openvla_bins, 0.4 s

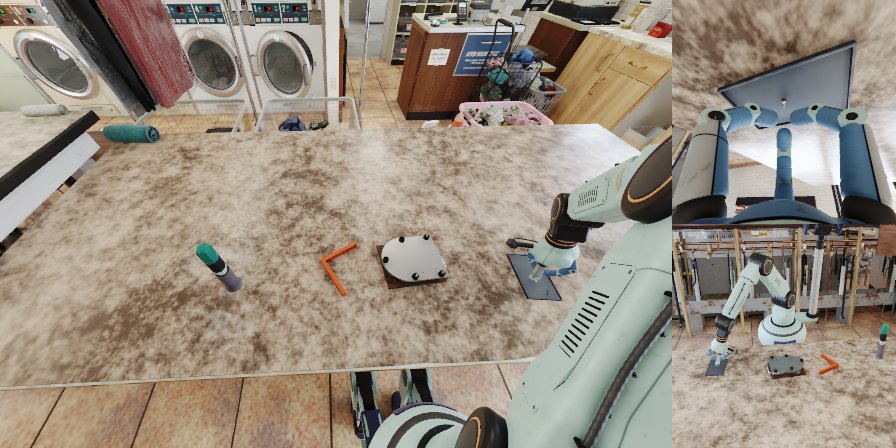R 599 144 657, 28 69 67, 79 -56 25, 16, tips 0 -16 133, 14 8 133, -13 8 132. Base. Camera 639, 0 -62 -78

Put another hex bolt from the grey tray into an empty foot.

129 133 133 128 125 124 28 128 128 128 128 128 128 128 128 128 128 128 128
